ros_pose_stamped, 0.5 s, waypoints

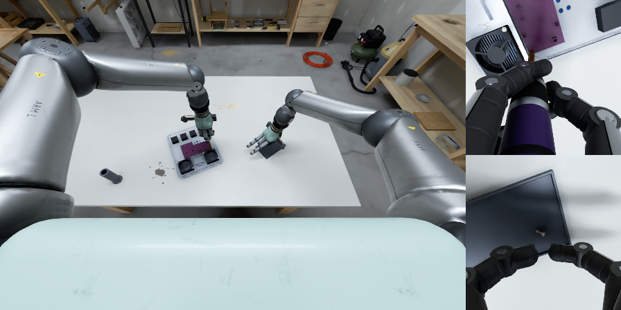R 585 -178 40, 1 17 -99, -39 91 15, 9, tips 0 -14 128, 23 98 133, 0 12 130, -23 97 134. L 595 119 136, 7 -2 -100, 100 0 7, 24, tips 0 9 144, 23 -1 147, 0 -33 146, -23 10 140. Base. Head 0 60. Camera 124 -1 746, 49 0 -87, 0 -100 0
right_pose: {position: {x: 0.5846, y: -0.1777, z: 0.0402}, orientation: {x: -0.200, y: 0.976, z: 0.080, w: 0.020}}
right_gripper: {position: 0.0085}
right_thumb: {thumb_x: 0.0000, thumb_y: -0.0140, thumb_z: 0.1283}
right_index: {index_x: 0.0230, index_y: 0.0984, index_z: 0.1330}
right_middle: {middle_x: 0.0000, middle_y: 0.0123, middle_z: 0.1303}
right_ring: {ring_x: -0.0230, ring_y: 0.0975, ring_z: 0.1336}
left_pose: {position: {x: 0.5951, y: 0.1194, z: 0.1358}, orientation: {x: 0.708, y: 0.705, z: 0.016, w: 0.032}}
left_gripper: {position: 0.0238}
left_thumb: {thumb_x: 0.0000, thumb_y: 0.0086, thumb_z: 0.1443}
left_index: {index_x: 0.0230, index_y: -0.0013, index_z: 0.1469}
left_middle: {middle_x: 0.0000, middle_y: -0.0329, middle_z: 0.1462}
left_ring: {ring_x: -0.0230, ring_y: 0.0102, ring_z: 0.1399}
base: {forward: 0.0000, left: 0.0000, turn_left: 0.000}
head: {pan: -0.002, tilt: 1.049}

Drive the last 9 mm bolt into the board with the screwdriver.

right_pose: {position: {x: 0.5847, y: -0.1774, z: 0.0448}, orientation: {x: 0.148, y: 0.985, z: 0.092, w: 0.003}}
right_gripper: {position: 0.0083}
right_thumb: {thumb_x: 0.0000, thumb_y: -0.0143, thumb_z: 0.1284}
right_index: {index_x: 0.0230, index_y: 0.1022, index_z: 0.1296}
right_middle: {middle_x: 0.0000, middle_y: 0.0111, middle_z: 0.1302}
right_ring: {ring_x: -0.0230, ring_y: 0.1030, ring_z: 0.1286}
left_pose: {position: {x: 0.5956, y: 0.1197, z: 0.1376}, orientation: {x: 0.708, y: 0.705, z: 0.015, w: 0.031}}
left_gripper: {position: 0.0098}
left_thumb: {thumb_x: 0.0000, thumb_y: -0.0086, thumb_z: 0.1352}
left_index: {index_x: 0.0230, index_y: 0.0004, index_z: 0.1461}
left_middle: {middle_x: 0.0000, middle_y: -0.0058, middle_z: 0.1375}
left_ring: {ring_x: -0.0230, ring_y: 0.0103, ring_z: 0.1407}
base: {forward: -0.0001, left: -0.0003, turn_left: 0.000}
head: {pan: -0.001, tilt: 1.046}
